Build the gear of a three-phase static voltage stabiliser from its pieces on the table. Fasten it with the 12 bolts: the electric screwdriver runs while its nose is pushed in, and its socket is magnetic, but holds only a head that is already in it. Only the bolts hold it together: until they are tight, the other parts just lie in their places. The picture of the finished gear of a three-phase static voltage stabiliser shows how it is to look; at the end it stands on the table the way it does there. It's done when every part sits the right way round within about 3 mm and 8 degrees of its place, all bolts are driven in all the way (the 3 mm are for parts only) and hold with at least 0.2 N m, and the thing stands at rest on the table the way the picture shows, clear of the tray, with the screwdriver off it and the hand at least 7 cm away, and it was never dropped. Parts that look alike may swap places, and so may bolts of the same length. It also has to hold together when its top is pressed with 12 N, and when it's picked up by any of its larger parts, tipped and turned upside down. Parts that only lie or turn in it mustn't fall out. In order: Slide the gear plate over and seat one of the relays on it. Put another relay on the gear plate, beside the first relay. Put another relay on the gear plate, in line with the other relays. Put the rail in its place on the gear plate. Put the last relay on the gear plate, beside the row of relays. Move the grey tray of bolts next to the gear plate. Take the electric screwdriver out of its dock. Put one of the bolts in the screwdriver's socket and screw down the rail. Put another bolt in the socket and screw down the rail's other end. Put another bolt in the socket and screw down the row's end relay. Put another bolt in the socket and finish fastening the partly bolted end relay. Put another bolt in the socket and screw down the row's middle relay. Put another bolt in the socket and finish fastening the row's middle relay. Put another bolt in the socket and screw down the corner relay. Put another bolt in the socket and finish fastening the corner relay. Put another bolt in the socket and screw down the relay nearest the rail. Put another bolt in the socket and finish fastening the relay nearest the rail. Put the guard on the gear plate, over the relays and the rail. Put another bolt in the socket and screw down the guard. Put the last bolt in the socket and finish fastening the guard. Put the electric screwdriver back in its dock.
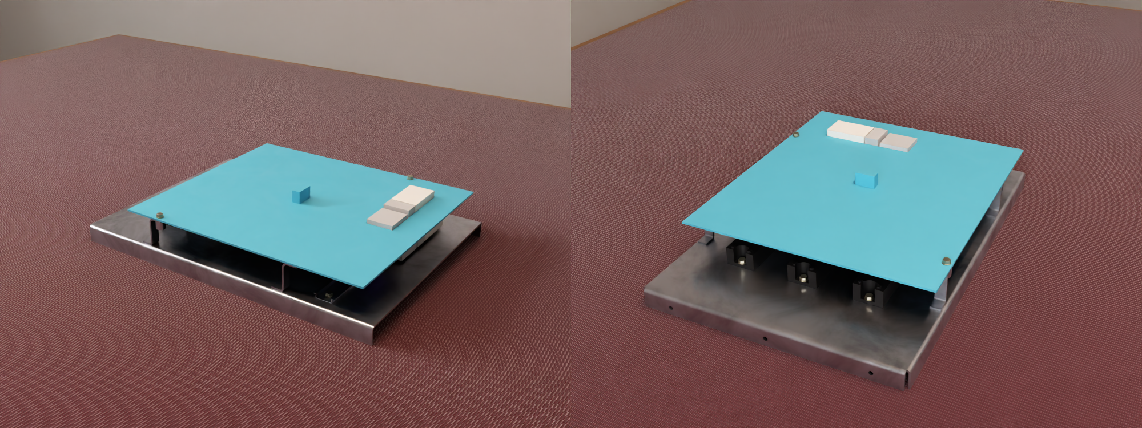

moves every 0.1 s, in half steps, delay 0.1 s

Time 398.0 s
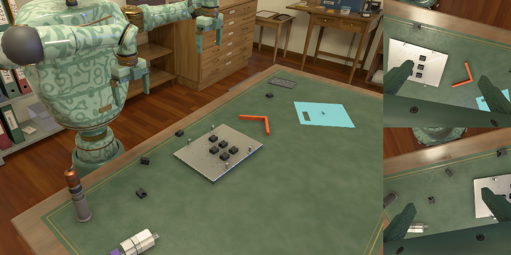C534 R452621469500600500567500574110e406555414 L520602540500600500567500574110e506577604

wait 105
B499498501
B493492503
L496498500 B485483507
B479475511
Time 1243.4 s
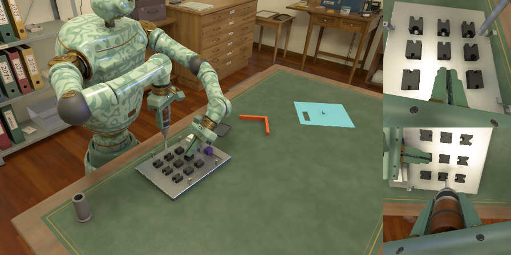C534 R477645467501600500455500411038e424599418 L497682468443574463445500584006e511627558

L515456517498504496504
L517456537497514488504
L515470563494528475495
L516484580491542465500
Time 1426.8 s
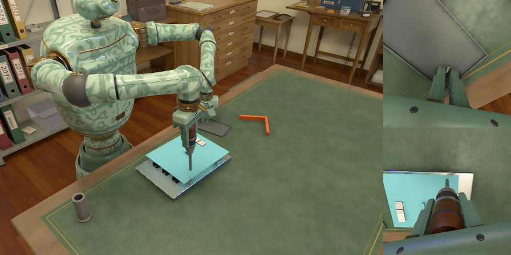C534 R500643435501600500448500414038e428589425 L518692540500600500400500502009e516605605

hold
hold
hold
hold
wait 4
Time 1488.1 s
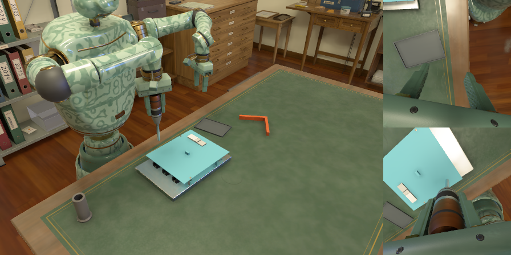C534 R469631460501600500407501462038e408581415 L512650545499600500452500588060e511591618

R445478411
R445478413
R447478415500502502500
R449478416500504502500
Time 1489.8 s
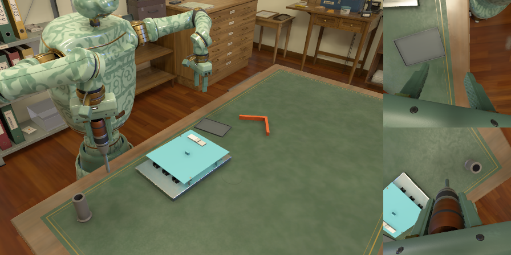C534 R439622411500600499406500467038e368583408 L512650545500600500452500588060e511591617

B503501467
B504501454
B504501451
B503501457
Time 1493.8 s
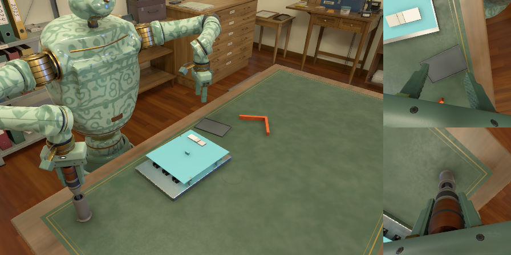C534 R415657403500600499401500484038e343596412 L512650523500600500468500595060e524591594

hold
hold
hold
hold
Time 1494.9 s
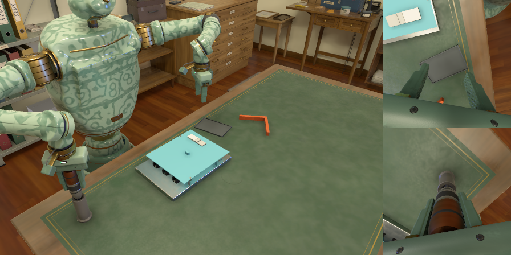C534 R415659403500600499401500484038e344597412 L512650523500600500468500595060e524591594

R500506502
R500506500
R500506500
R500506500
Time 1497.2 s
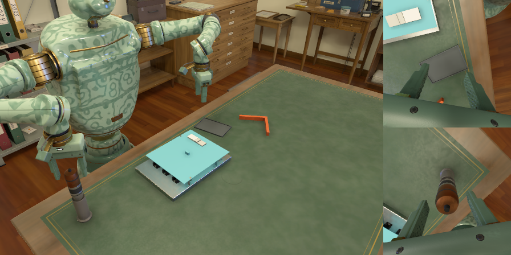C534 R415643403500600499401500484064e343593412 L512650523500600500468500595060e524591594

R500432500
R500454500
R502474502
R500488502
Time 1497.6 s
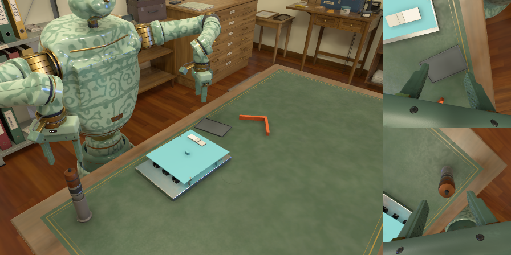C534 R415632403500600499401500484064e344589412 L512650523500600500468500595060e524591594

hold
hold
hold
hold
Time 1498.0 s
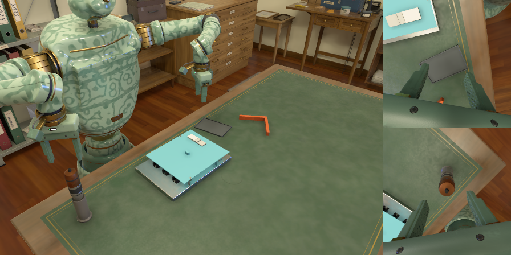C534 R415632403500600499401500484064e344589413 L512650523500600500468500595060e524591594

hold
hold
hold
hold
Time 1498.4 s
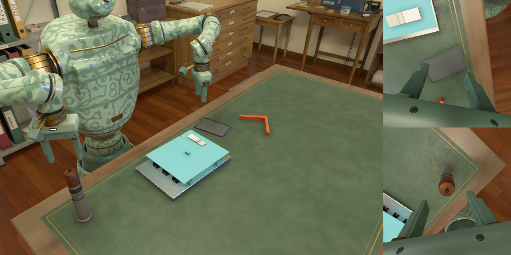C534 R415632403500600499401500484064e344589412 L512650523500600500468500595060e524591594

done
